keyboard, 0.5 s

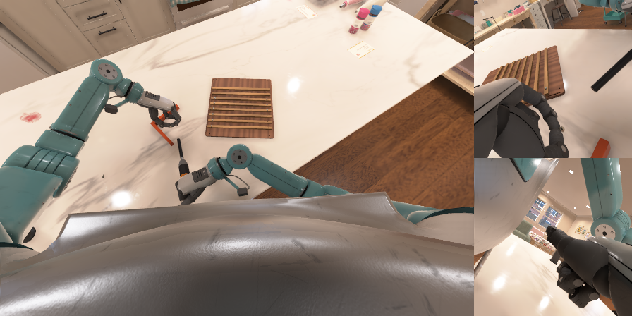R -162 493 62, -48 80 -37, -80 -57 -20, 0, tips 65 95 79, 22 38 60, 5 36 57. L -240 500 329, 9 95 -29, -97 1 -26, 0, tips 19 -39 106, 21 -51 108, 7 -45 63. Base. Head -4 68. Camera 549, 0 93 38, 100 0 0

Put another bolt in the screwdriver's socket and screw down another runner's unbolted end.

L> a39 f12 s34 i8 e9
